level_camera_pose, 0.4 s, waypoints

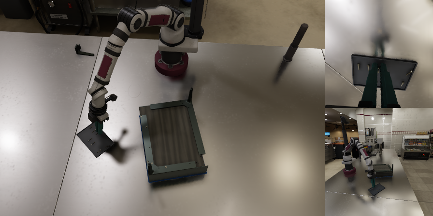R -275 1085 580, -15 98 -15, 71 0 -71, 6. Camera 1108, 0 84 54, 100 0 0
R431771395485598485571500429006

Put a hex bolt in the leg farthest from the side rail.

R458751404514598514574500432000
